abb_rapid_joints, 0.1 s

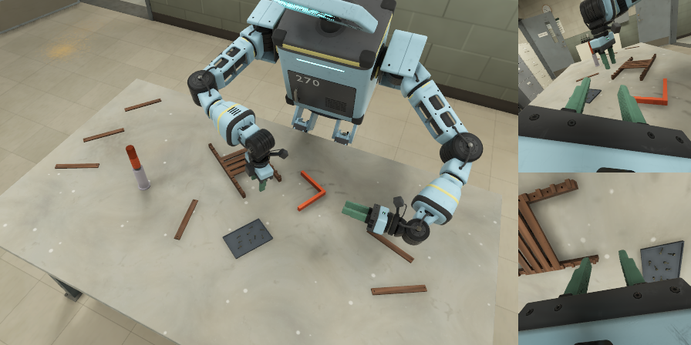R joints 103 20 -90 90 81 -90 105, 500 -71 107, -4 -5 -100, 57 82 -7, 46. L joints 75 56 -70 73 -12 74 -140, 511 248 163, 0 -100 0, -87 0 -50, 46. Torso joints 429. Base. Camera 1230 283 1118, -58 -28 -76, -43 90 0
T_ROB_R: MoveAbsJ [102.9,20.3,-89.7,89.9,80.7,-89.9,104.8], vmax, fine, tool0;
T_ROB_R: g_MoveTo 45.8;
T_ROB_L: MoveAbsJ [74.5,55.6,-70.3,73.3,-11.6,74.1,-140.1], vmax, fine, tool0;
T_ROB_L: g_MoveTo 45.8;
Set_torso [429.2];
Set_base [0.0,0.0,0.0];

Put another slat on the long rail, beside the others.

T_ROB_R: MoveAbsJ [103.0,20.8,-89.6,91.1,80.6,-89.9,105.3], vmax, fine, tool0;
T_ROB_L: MoveAbsJ [74.3,56.2,-70.2,74.7,-11.5,73.3,-140.1], vmax, fine, tool0;
Set_base [12.3,6.3,0.0];
